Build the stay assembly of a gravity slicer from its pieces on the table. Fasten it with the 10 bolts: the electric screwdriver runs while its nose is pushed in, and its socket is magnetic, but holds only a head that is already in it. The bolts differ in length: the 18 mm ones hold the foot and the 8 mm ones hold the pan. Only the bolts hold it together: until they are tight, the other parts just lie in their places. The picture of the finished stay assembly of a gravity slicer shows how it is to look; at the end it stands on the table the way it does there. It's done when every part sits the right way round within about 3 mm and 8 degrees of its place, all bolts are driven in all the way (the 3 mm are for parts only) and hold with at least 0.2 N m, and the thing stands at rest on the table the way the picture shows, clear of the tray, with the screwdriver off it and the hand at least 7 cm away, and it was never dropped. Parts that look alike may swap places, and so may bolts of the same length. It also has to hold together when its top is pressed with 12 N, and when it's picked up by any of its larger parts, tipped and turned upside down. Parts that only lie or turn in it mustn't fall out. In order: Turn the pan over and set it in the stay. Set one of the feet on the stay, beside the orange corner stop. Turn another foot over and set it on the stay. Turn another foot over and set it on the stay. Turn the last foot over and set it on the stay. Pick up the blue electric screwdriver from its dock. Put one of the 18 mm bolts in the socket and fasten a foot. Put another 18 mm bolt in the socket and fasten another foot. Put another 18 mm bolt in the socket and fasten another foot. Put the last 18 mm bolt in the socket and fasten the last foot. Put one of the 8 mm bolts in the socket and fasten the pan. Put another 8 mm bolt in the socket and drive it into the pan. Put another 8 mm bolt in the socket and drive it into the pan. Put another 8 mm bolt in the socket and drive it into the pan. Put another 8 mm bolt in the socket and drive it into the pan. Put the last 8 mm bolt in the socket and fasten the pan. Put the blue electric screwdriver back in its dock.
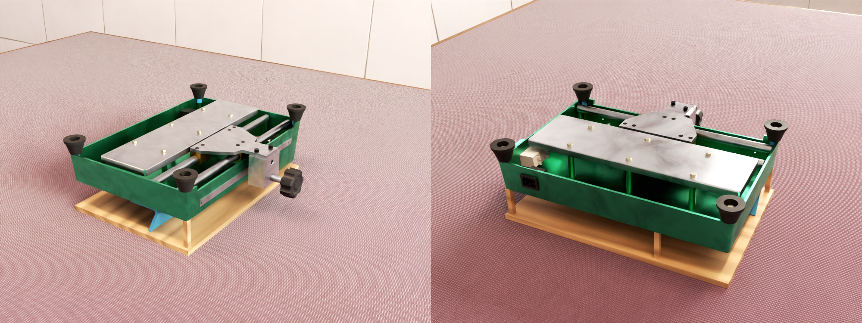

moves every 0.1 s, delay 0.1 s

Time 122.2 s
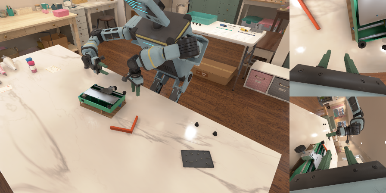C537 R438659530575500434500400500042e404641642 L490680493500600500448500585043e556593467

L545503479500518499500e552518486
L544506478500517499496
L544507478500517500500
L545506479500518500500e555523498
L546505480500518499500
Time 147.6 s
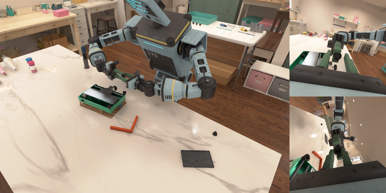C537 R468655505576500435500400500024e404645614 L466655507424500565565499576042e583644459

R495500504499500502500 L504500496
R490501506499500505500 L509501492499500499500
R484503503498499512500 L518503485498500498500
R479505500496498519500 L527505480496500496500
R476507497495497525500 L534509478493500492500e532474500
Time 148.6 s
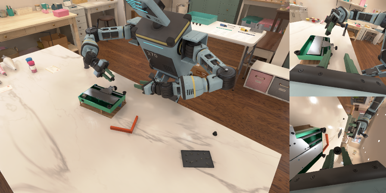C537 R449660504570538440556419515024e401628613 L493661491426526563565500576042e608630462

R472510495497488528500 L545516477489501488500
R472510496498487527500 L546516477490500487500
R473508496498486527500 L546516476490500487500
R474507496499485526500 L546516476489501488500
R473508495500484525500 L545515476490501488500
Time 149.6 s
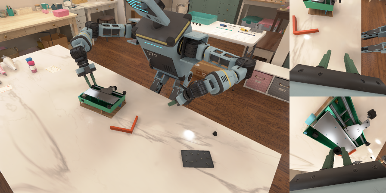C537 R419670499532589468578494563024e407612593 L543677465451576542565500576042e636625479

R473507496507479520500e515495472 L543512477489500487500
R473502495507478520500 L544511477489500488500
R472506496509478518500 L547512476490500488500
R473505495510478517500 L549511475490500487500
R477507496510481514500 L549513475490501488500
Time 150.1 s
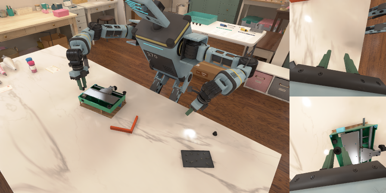C537 R403673497505599489544507589024e415610578 L568683452469592526565500576042e643627486

R481505497508484512500 L550514475490501488500e509504513
R487503498505489508500e511502486 L549513475489500488500
R493502499503494505500 L546513476489500488500
R497499499 L539514478491500489500
L528515483493500492500
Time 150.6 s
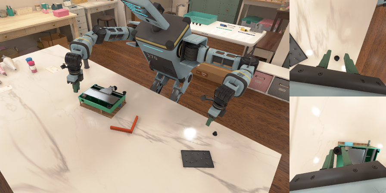C537 R394676496487599502519501598024e423612568 L594690438491599507565500576042e648630493

R499502500501500500500 L514514491496500495500
L503510496
L499506499
hold
hold
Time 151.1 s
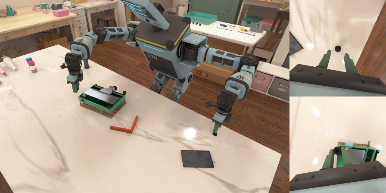C537 R394676495486599502519500598024e423612567 L602696433499600500565500576042e648629493

L500500500
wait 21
R501501500
R502504501
R502508501
R503511501
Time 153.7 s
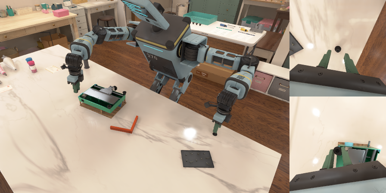C537 R394677496486599502519500598024e423612568 L602696433499600500565500576042e648629493

R503512501
R503513501
R503512500
R502509500
R500506500
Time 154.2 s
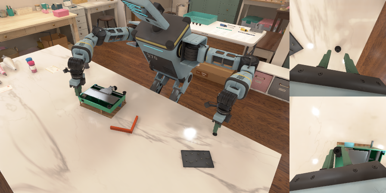C537 R396683496486599502519500598024e422615568 L602696433499600500565500576042e648629493

R499504500
R500503500
R500502500
R500501500
hold
R500501500
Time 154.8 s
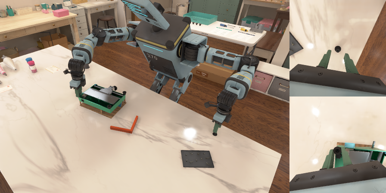C537 R396685496486599502519500598024e422616568 L602696433499600500565500576042e648629493

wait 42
R500501500500500500514
L500501500
L499504500
L499509501499500499500
L499514501
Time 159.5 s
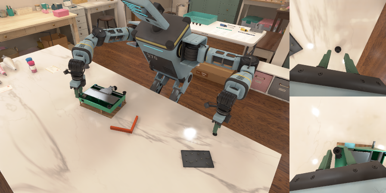C537 R396685496486599502519500598038e422616568 L602698433499600500565500576042e648629493

L499515501
L500514500
L500512500
L500510500
L499508500
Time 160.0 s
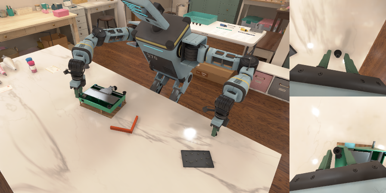C537 R396685496486599502519500598038e422616568 L601705433500600500565500576042e647629492

L499505500
L500503500
L500501500500500500460
L500501500500500500460
L500501499500500500468
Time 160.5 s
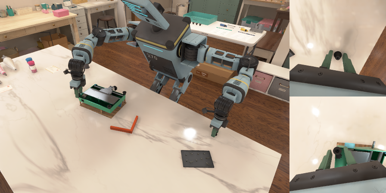C537 R396685496486599502519500598038e422616568 L601707433500600500565500576026e647629491

hold
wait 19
R500499500 L500500500
R501494500499501499500 L499495500
R503488500498503497504 L499487501501500501500
R508481501495508494500 L497474502502500503500
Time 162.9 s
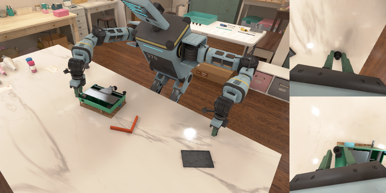C537 R396684496487599501520501598038e421615568 L601705433500600500565500576024e647629491

R514479502493513491500 L492465504504500505500
R521484504491518487500 L480465511507500508500
R525491506490521484500 L468469517510500510500
R526493506490523482500 L457476521511500512500e494504491
R526493506491523481500e484497530 L451484523510500512500
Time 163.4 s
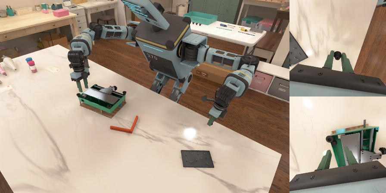C537 R406675498508599487550508586042e415610579 L590688439486598512565500576024e647628492

R526492507493522480500 L450487526510500512500
R526491507493521479500 L451487528510500512500
R526493507495521478500 L451489528510500512500
R526492507496520477500 L449490526510500512500
R526491507497519476500 L450490526510500512500
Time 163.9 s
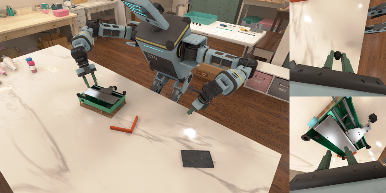C537 R421671501535587466581491558042e407611595 L563681454465589530565500576024e643629486

R525491506498518476500 L452490527510500512500
R525491506499517475500e493509522 L452490526510500512500
R526492507501516474500 L450489525510500512500
R526492508502514474500 L450489525510500512500
R526492508502513473500 L451489526510500512500e480500483
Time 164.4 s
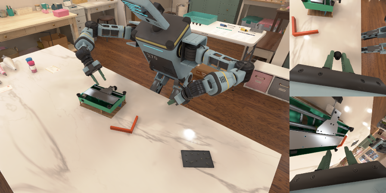C537 R435666505557565449582452530042e403616608 L536675468448572545566500575024e635630477

R525491507502512472500 L454488526510499512500
R524490507503511472500 L456486525510499513500
R524492507504509472500 L455487523510500512500e476504484
R524490506504508471500 L452486522510500512500
R523490506505506471500 L451486522510500512500
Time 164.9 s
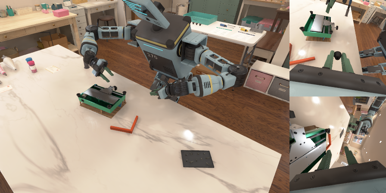C537 R449660508571534438550414511042e401626617 L510668483435549557566500575024e622631469

R521490506505504471500 L452487523510499512500e467510484
R520490504504503474500 L454487523510499512500
R518493502504502478500 L454486524510499512500
R513494498503501485500 L453486524510499512500
R509498495501500492500 L454488524509500512500
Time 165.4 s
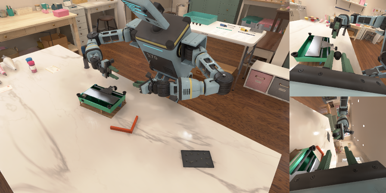C537 R459656510576504435506400500042e401640621 L484661496427522564566499575024e603638460

R505499496500500496500 L459489521508500511500e462525497
L466490516507499509500
L476493511505499507500
L485496507503499504500
hold
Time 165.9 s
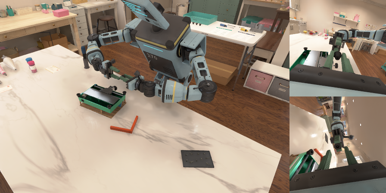C537 R461655509576500435500400500042e402643620 L466655506425501566566500575024e585650459

L499500500501500500500
L500500500
hold
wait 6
R501500499
R502500498
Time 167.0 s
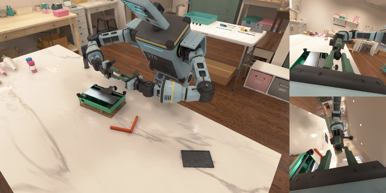C537 R461655509576500435500400500042e402643620 L465655506424500565565499576024e583652459

R504499497
R507499494
R508499493500500501500
R507500493
R506500494
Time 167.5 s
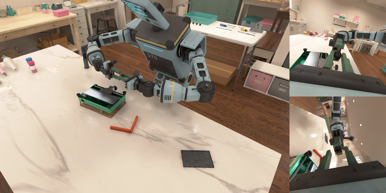C537 R464655507576501435501400500042e402643617 L465655506424500565565500576024e583652459

R505500495
R504500496
R503501497
hold
R500500499
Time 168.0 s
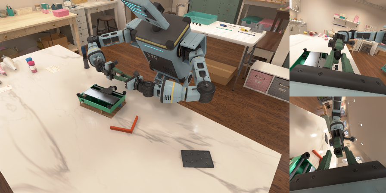C537 R466655504576501435501400500042e402644613 L465655506424500565565500576024e583652459

R500499500500500500460
R500499500500500500460
R500500500500500500460
hold
hold
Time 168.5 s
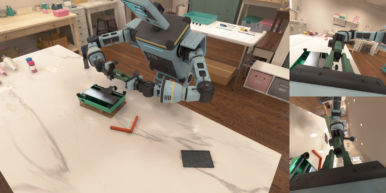C537 R466655504576501435501400500024e402644613 L465655506424500565565500576024e583652459

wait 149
L500500500500500500518
hold
hold
hold
R498500502 L502500498
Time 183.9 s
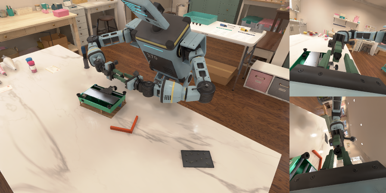C537 R466655504576501435501400500024e402644613 L465655506424500565565500576042e583652459

R495500506501500501500 L505501495499500500500
R489503510505500505500 L511502490497500499497
R481508513510500511500 L519503484495500498507
R476512514514500517500 L526505476490501496484e524478498
R472514514517500521500 L530509468483502494500
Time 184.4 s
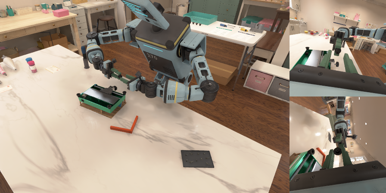C537 R461657508575512435509401493024e401636617 L470656502424504565565502576039e588649459

R469515514519500523500 L531511463478503492480
R468516513521500523500 L531513462476504491500
R467515514521500524500e510453492 L532512462476505490500
R467514516520500524500e510465493 L534512462477505490500
R467514517520500524500e509475491 L534511461478506490500e513481503
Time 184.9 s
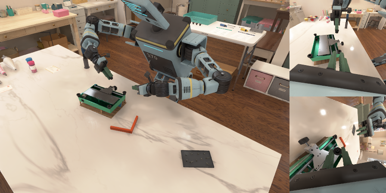C537 R445665516560561448547421460024e403607618 L487662482431540561571521567011e601634459

R467515518521500524500e507484488 L534511459478507490500
R466514517521500524500e505490485 L533509459478508489503
R466513517521499524500e504495483 L533511459478509488500
R467511517519499522500e503499483 L533511461479510488495
R471509515517500519500e501503485 L534511462480510488500
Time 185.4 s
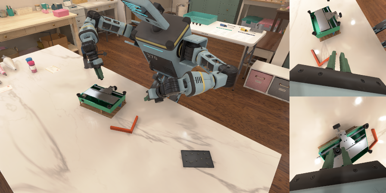C537 R426672526524595479572468438024e406599612 L506668459450574545584530545014e606626461

R477506512513500515500e500505487 L535510462480511487500
R486504509509500511500 L535509460481512487500
R493502505505500506500e500503495 L534509460482512486500
R498501502 L533508461482512485500
L530507465484512486500
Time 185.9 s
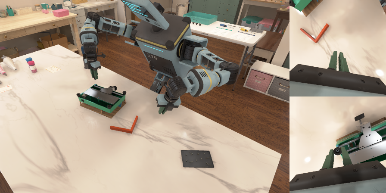C537 R415675532500600499576500435024e407601607 L525673437477595521596520517007e606622461

L527505468486511487500
L522505474490508490500
L514503482493505493500
L508502490496503496500
hold
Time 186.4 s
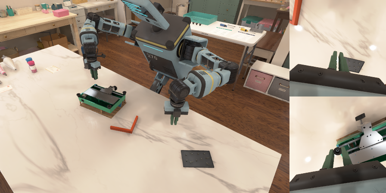C537 R415675532500600500576500435024e407601607 L539675421499600501600501499007e605622461

hold
hold
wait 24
R500502500
R499505499
R498509498
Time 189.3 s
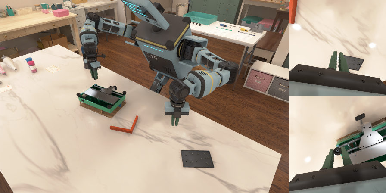C537 R415676532500600499576500435024e406601607 L539676421500600500600500498007e605622461

R497512498
R498514497
R498513497
R499510498
R500508500
